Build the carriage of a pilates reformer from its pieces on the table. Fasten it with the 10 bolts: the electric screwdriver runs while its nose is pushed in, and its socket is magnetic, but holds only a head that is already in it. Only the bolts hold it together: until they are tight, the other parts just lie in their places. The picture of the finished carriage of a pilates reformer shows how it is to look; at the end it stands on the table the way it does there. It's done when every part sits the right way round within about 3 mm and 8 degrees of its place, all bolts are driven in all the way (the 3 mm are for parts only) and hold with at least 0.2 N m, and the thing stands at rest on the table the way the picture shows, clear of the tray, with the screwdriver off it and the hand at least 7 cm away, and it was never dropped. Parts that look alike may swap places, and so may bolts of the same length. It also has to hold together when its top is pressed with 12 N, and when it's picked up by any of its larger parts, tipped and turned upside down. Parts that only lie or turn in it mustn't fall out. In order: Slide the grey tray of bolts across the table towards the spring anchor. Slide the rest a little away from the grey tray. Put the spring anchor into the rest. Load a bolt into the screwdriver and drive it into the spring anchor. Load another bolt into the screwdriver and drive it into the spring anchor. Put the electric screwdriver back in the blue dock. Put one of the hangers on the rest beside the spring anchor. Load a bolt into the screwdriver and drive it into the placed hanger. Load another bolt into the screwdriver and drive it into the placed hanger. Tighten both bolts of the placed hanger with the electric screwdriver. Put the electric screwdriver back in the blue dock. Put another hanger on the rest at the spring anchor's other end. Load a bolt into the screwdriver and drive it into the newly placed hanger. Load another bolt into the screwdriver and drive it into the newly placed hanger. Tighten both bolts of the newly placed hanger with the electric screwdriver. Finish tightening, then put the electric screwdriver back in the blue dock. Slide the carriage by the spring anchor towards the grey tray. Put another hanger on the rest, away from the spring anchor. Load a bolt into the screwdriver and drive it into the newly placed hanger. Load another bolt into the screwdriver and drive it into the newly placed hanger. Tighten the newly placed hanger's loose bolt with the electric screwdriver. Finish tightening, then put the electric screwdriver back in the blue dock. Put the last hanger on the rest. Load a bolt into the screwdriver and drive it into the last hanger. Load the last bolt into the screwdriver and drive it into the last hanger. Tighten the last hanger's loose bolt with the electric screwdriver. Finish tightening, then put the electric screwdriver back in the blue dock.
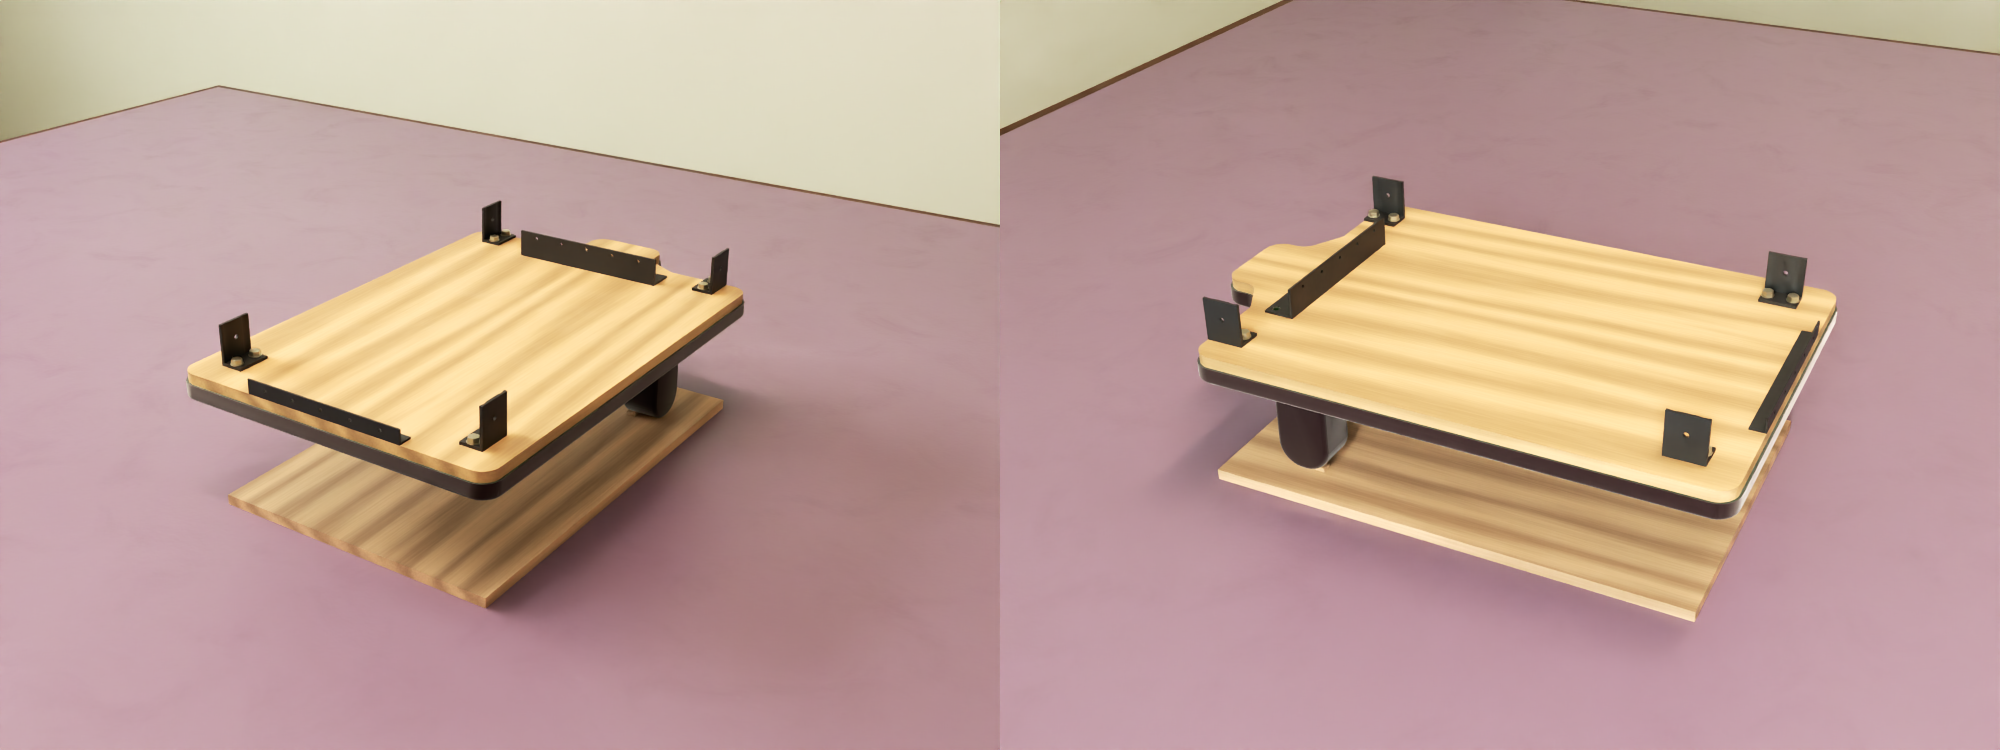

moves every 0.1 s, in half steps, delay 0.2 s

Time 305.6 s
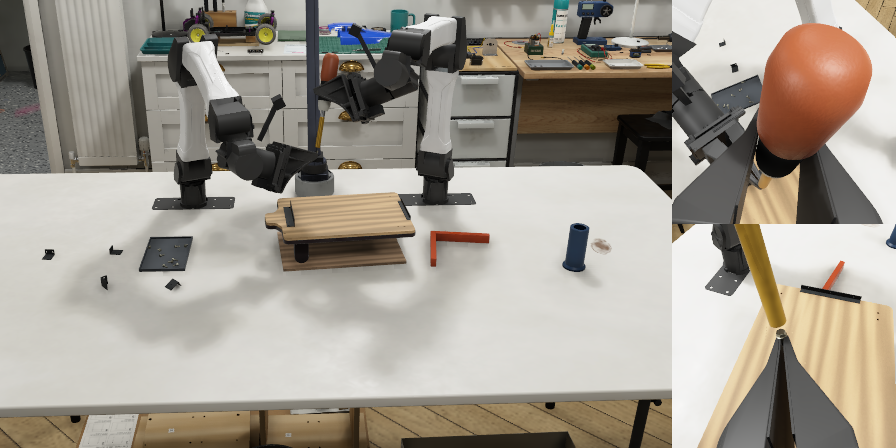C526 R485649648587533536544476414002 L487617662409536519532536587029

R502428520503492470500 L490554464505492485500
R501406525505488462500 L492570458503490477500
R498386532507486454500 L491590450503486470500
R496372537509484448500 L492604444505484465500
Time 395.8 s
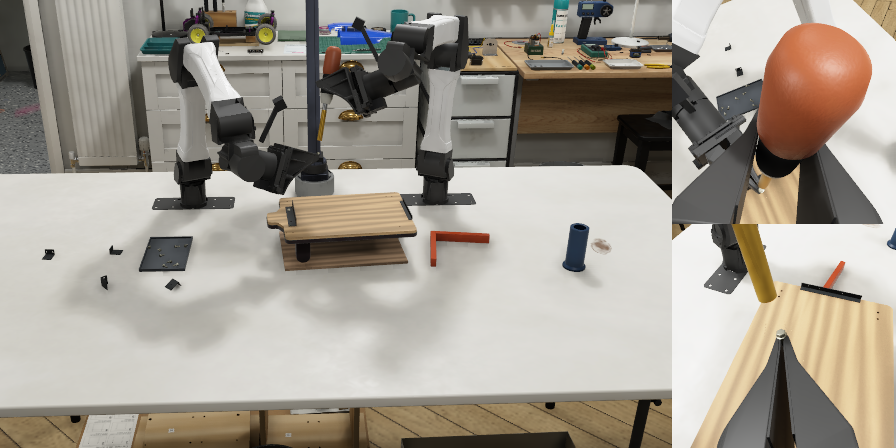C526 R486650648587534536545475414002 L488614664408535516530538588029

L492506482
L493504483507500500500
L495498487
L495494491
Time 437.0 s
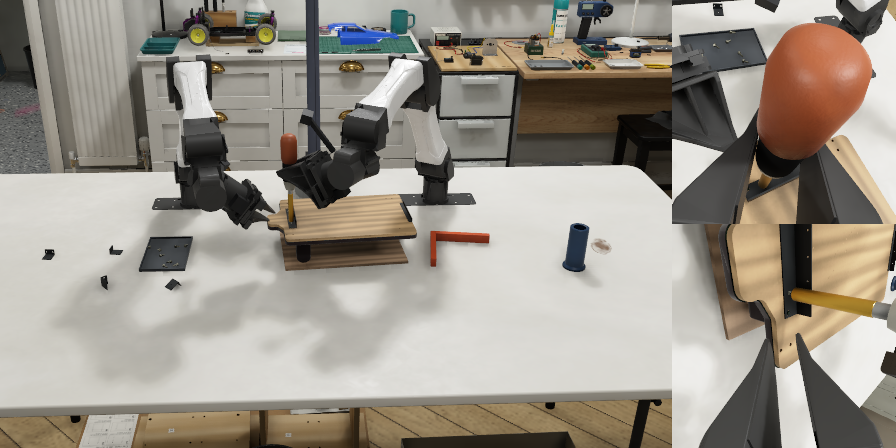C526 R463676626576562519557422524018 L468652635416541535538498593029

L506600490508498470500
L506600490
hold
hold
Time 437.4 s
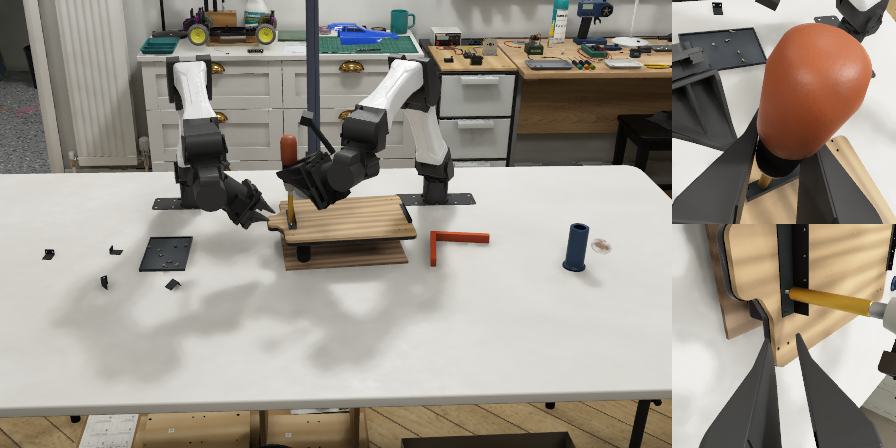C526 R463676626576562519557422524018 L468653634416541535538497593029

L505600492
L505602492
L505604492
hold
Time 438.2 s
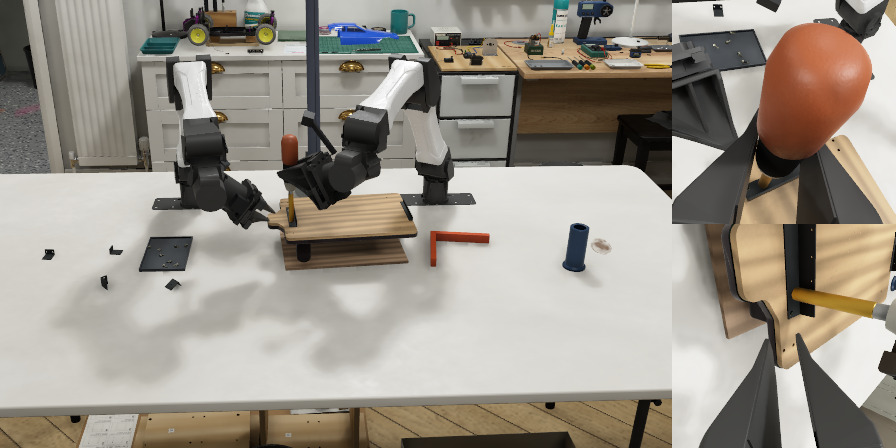C526 R463676626576562519557422524018 L469653634416540536537496593029

L503598493
L501562497499500479500
L498520501495500491500
L497482507492502502500
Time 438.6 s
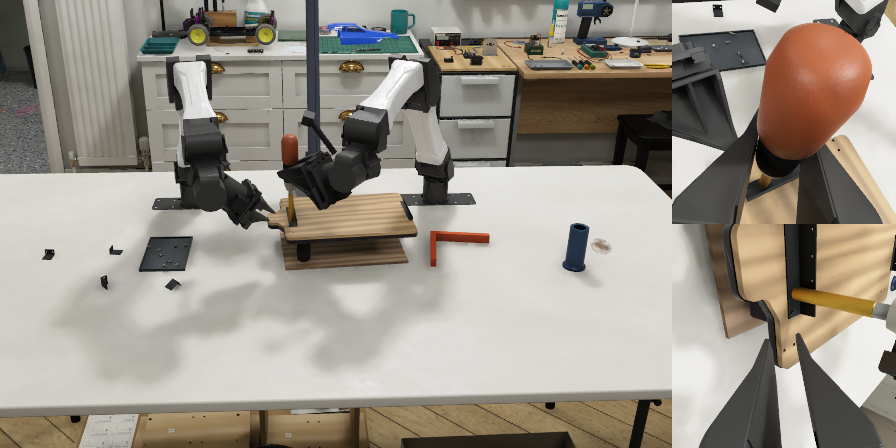C526 R463676626576562519557422524018 L469652634416540536538496593029

L496452509490502511500
L497446511488502512500
L497446511488502512500
L497448511
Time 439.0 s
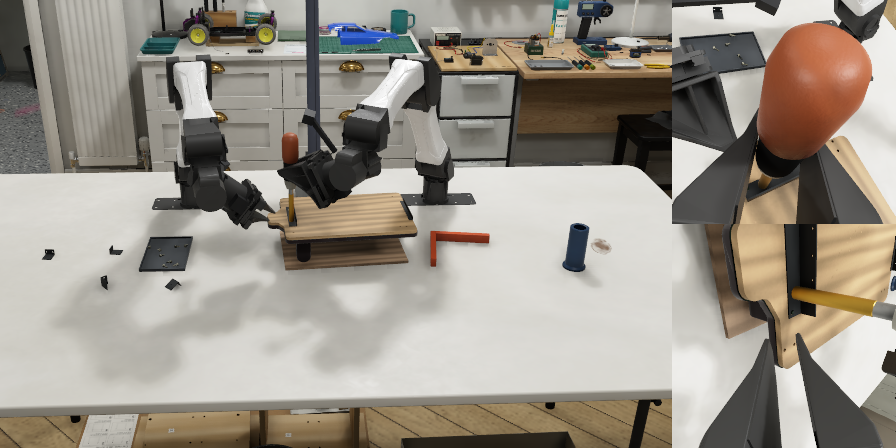C526 R463676626576562519557422524018 L469650635415539536538497593029

hold
L497450511488502512500
hold
hold
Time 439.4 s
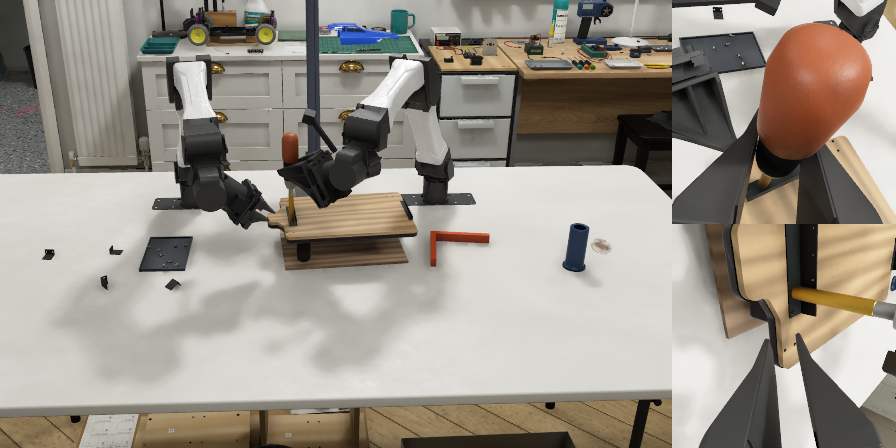C526 R463676626576562519557422524018 L469650635415539536538497593029

hold
hold
hold
hold
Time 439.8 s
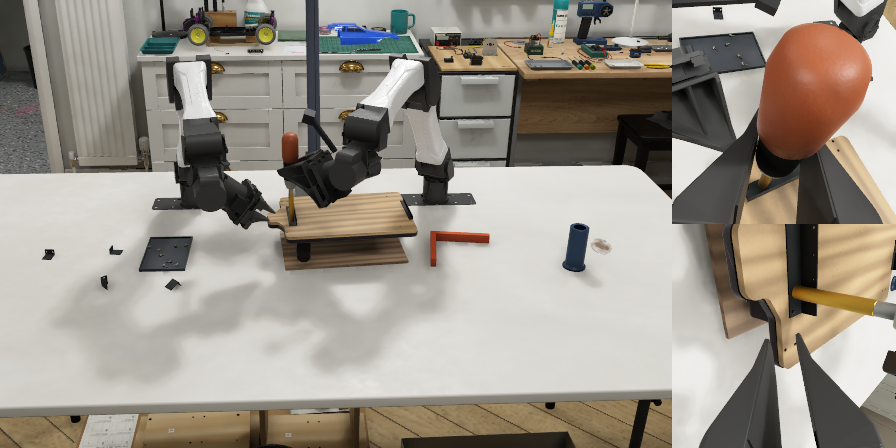C526 R463676626576562519557422524018 L469650635415539536538497593029

hold
hold
hold
hold
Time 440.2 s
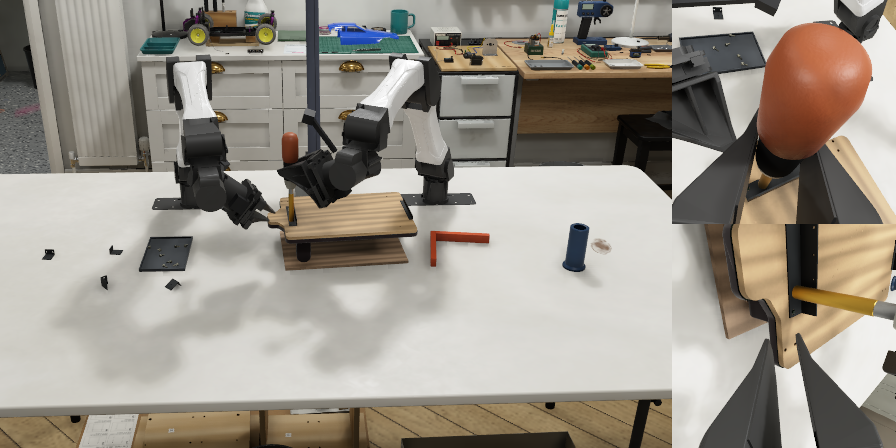C526 R463676626576562519557422524018 L469650635415539536538497593029

hold
hold
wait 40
L498460508490502511500
L500510500499502498500
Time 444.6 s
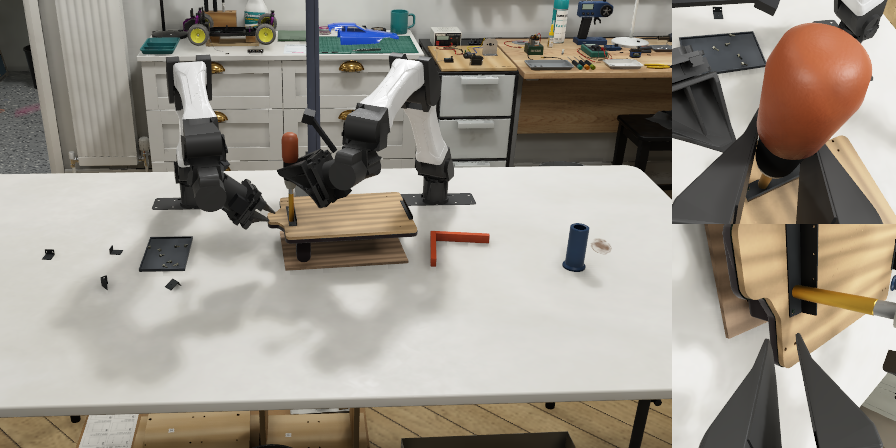C526 R463676626576562519557422524018 L469650635415539536538497593029

L504562491507500484500
L505588488510498478500
L506602487511498472500
L505600488
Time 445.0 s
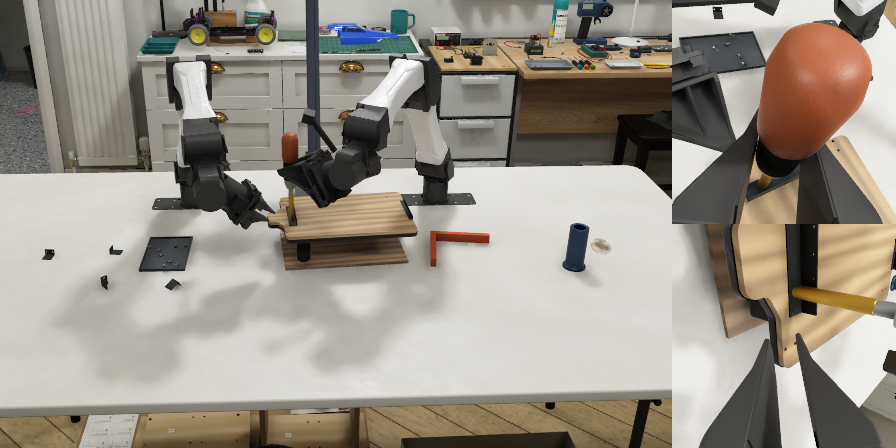C526 R463676626576562519557422524018 L469651635415539536538497593029

L504596491
hold
L501580495506500475500
L501516502499500494500
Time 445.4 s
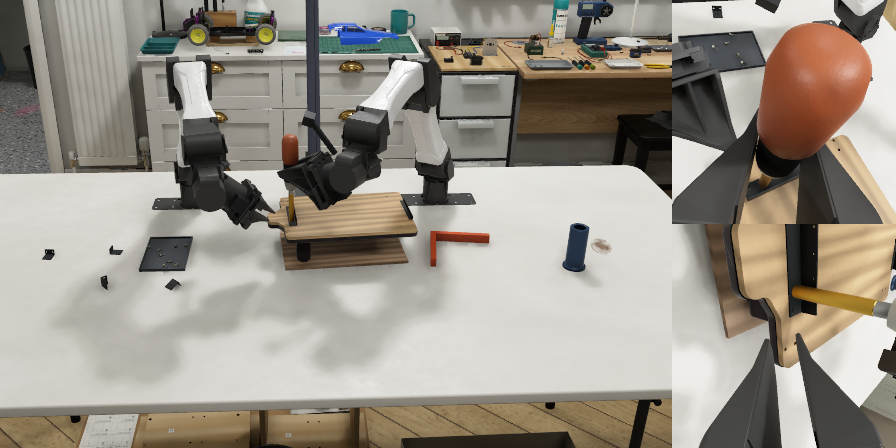C526 R463676626576562519557422524018 L469652634415539536537496593029

L500452507493502511500
L500438512490502515500
L498440513
L498446513488502512500
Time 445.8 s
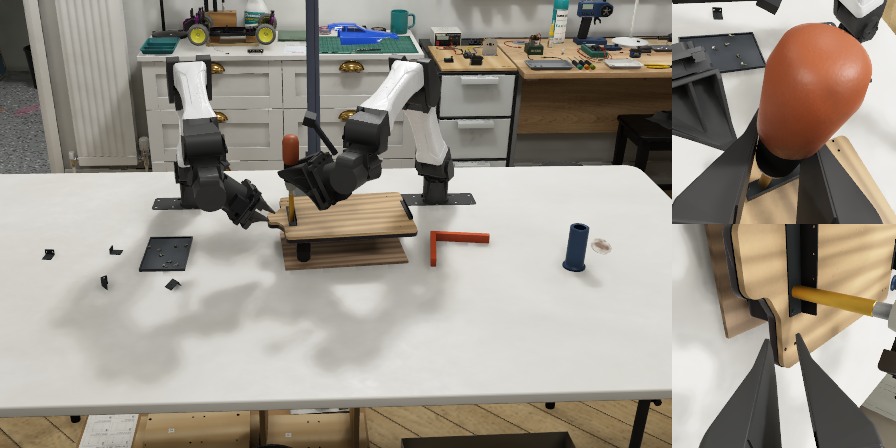C526 R463676626576562519557422524018 L469651634415538536537496593029

hold
hold
hold
hold
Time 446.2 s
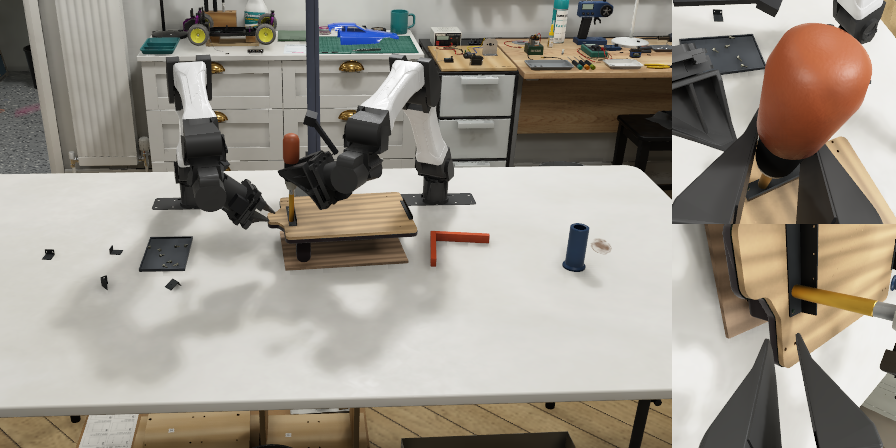C526 R463676626576562519557422524018 L469650634414537536537496593029

hold
hold
hold
hold
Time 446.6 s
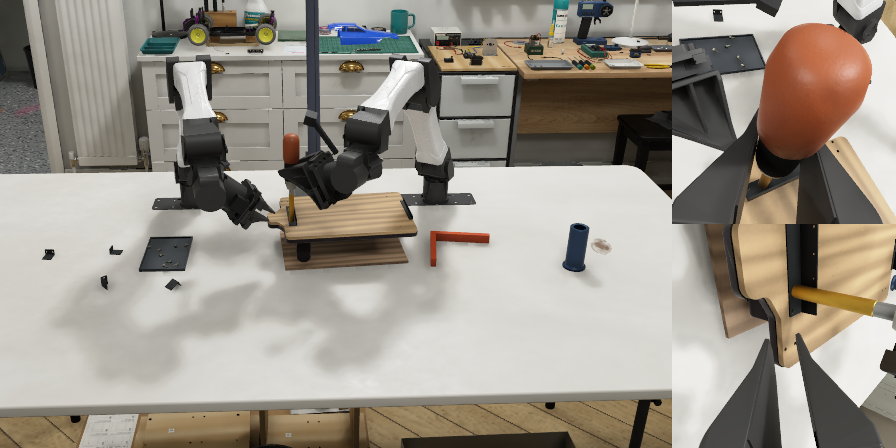C526 R463676626576562519557422524018 L469650634414537536537496593029

hold
hold
hold
hold
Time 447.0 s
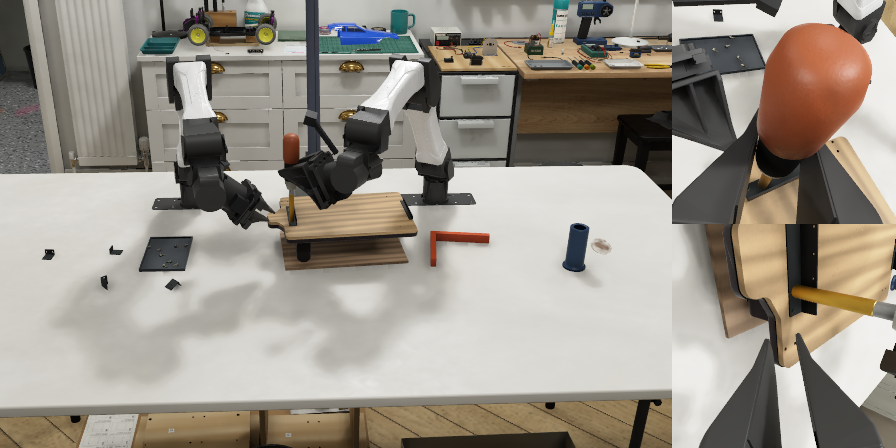C526 R463676626576562519557422524018 L469650634414537536537496593029

hold
L498470508491502505500
L497526499499502491500
L496570493504500479500
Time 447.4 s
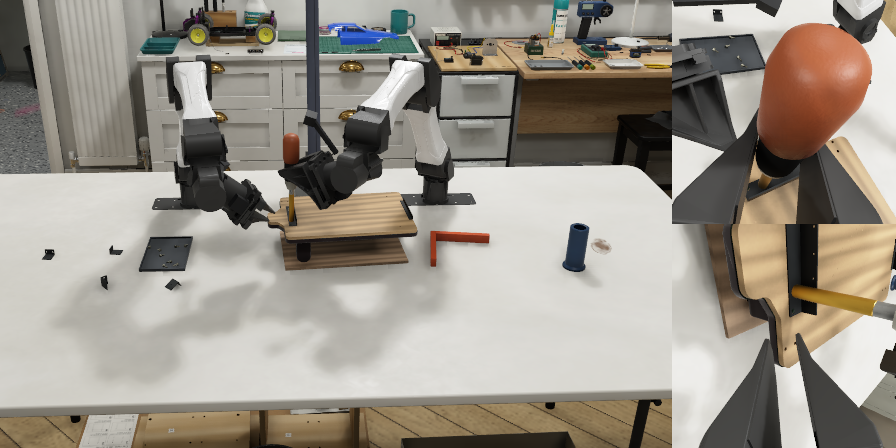C526 R463676626576562519557422524018 L469650634414537536537496593029

L498594492506500471500
L498604492508500467500
L498604492
L498566497503500477500
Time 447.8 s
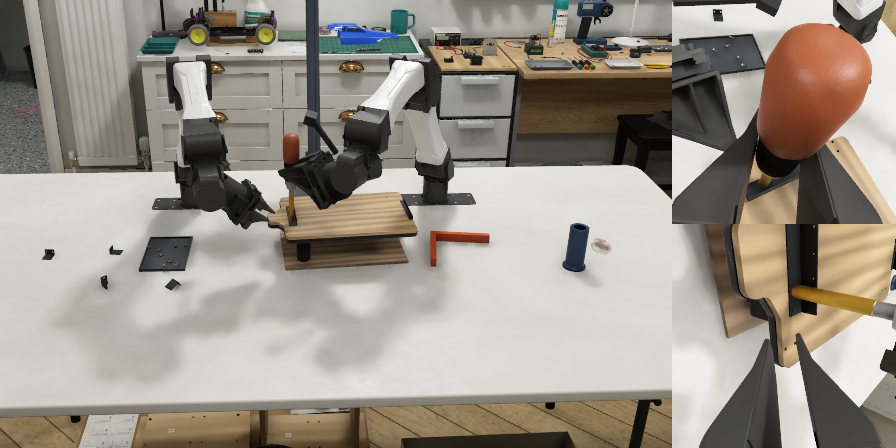C526 R463676626576562519557422524018 L469651634415537536537496593029

L494492506495502499500
L492438514488502512500
L493430516486502515500
L493434516
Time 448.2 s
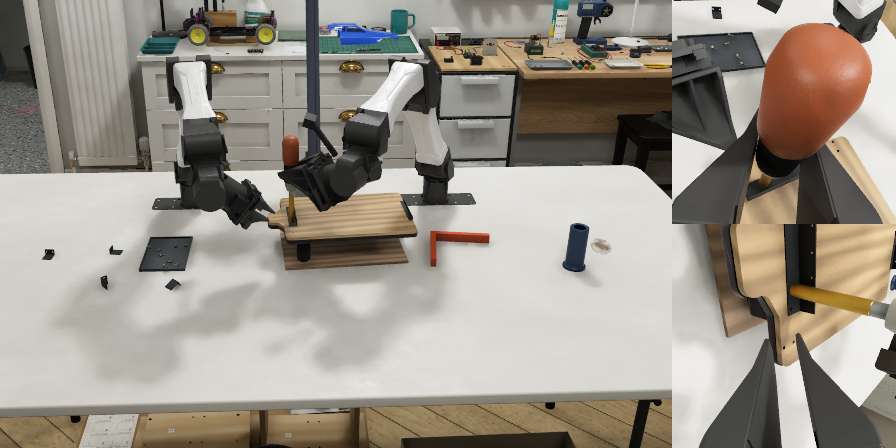C526 R463676626576562519557422524018 L469652634415538537537494593029

hold
L495442515
hold
hold
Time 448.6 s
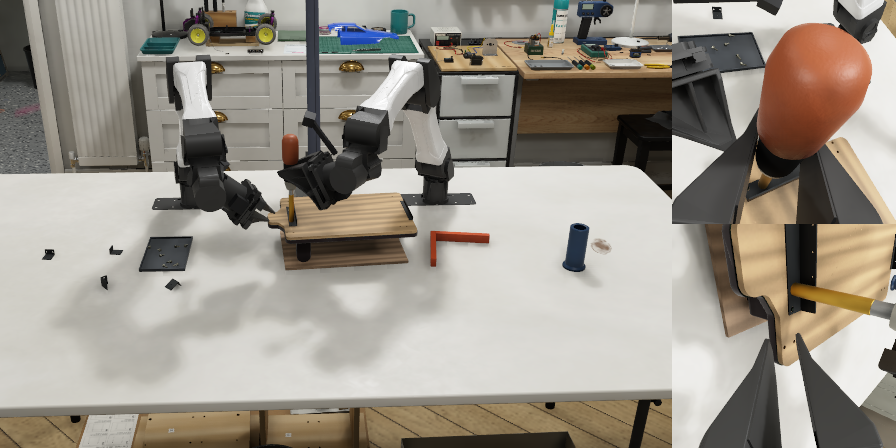C526 R463676626576562519557422524018 L469650634415538536537495593029

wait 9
L497448514
L495494508494502501500
L496550500501502486500
L497582499503500477500
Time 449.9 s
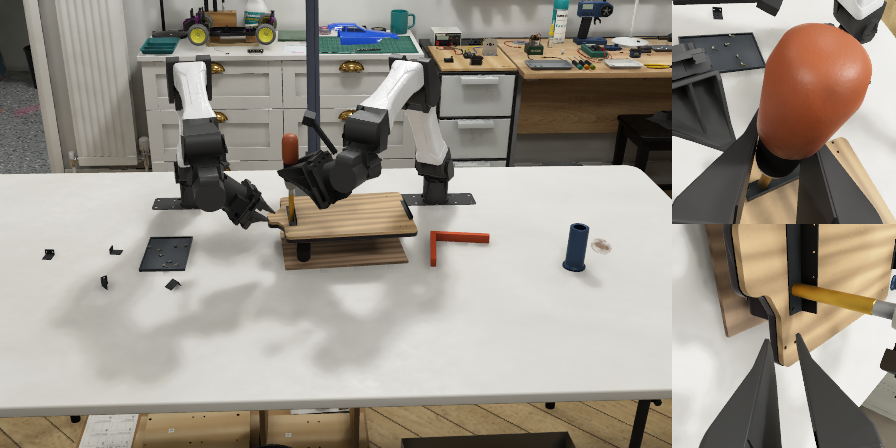C526 R463676626576562519557422524018 L469650634415538536537495593029

L501602497506500471500
L501604497507500468500
L501598497506500471500
L499534503498502489500
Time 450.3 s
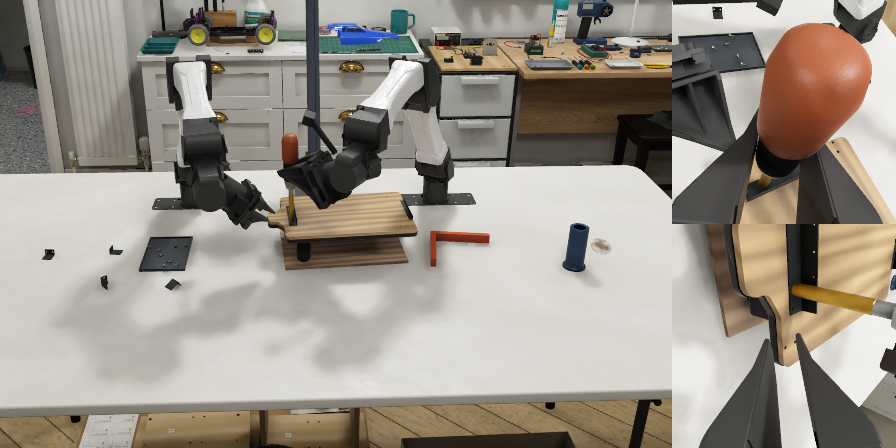C526 R463676626576562519557422524018 L469652634415539536537494593029

L499460510490502511500
L499436514487504517500
L499436514
L499440514486504515500
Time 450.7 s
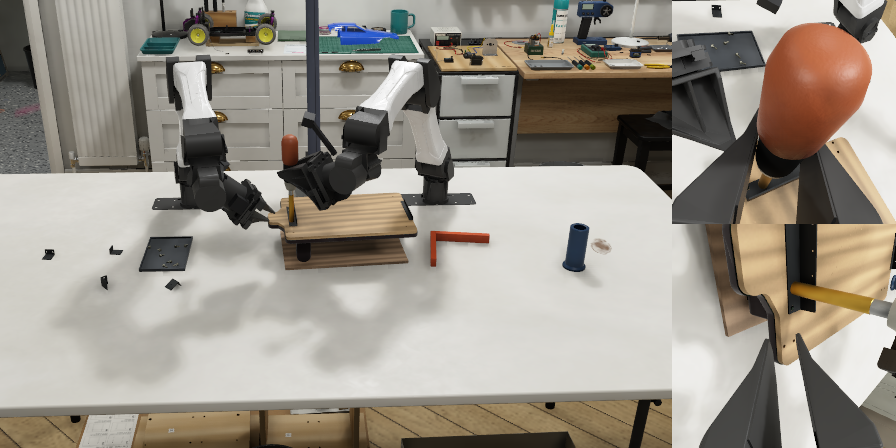C526 R463676626576562519557422524018 L469651634415538536537494593029

hold
hold
L500444512
hold
hold
